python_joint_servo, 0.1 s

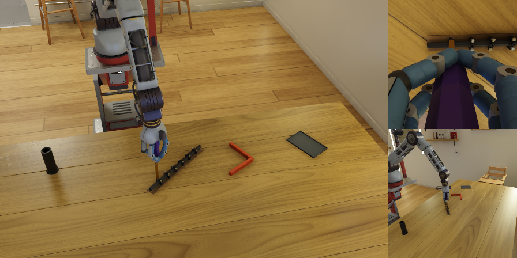R joints -9 50 96 2 34 -121, 795 98 153, 0 2 -100, -63 78 2, 0, tips 21 -1 143, 18 10 146, -18 7 144, -18 -8 145. Torso joints 531. Base. Camera 1806 4 1125, -74 17 -64, 22 98 1
arm.servo_j([-0.158, 0.873, 1.674, 0.031, 0.602, -2.120])
arm.gripper.move(0.000)
arm.move_thumb(0.021, -0.001, 0.143)
arm.move_index(0.018, 0.010, 0.146)
arm.move_middle(-0.018, 0.007, 0.144)
arm.move_ring(-0.018, -0.008, 0.145)
torso.move(0.531)
base.move(0.000, 0.000, 0.000)

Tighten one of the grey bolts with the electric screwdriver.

arm.servo_j([-0.158, 0.871, 1.675, 0.031, 0.603, -2.120])
arm.move_thumb(0.018, 0.017, 0.132)
arm.move_index(0.018, -0.027, 0.122)
arm.move_middle(-0.018, -0.023, 0.123)
arm.move_ring(-0.018, 0.028, 0.121)
